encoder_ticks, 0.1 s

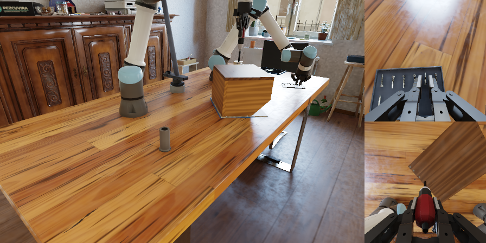R joints 48 16 67 83 90 44, 364 118 380, -1 0 -100, 6 -100 0, 30. L joints -24 30 110 141 123 89, 580 648 30, -21 50 -84, 92 39 1, 13. Camera 989 -1130 489, -58 69 -43, 76 64 1
2594,2228,2812,2990,3070,2553,30,1776,2391,3299,3648,3448,3061,13

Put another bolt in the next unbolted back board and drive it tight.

2594,2228,2810,2989,3070,2553,20,1776,2391,3299,3650,3447,3061,13
